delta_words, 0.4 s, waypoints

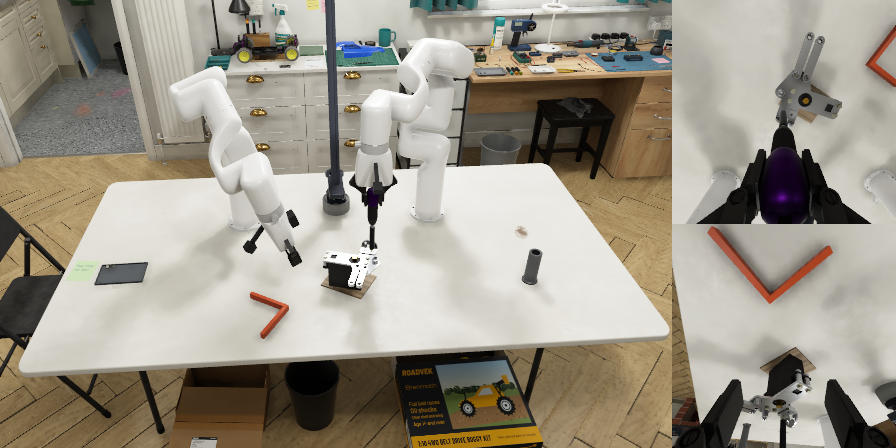R -145 986 1268, 27 96 12, -40 -1 91, 80. L 91 872 1369, 0 100 -2, -100 -1 -6, 35. Camera 1938, -1 58 82, 100 2 0

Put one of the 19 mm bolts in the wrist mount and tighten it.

R right 0 L right 4 down 3 away 2 tipaway 0 close 35
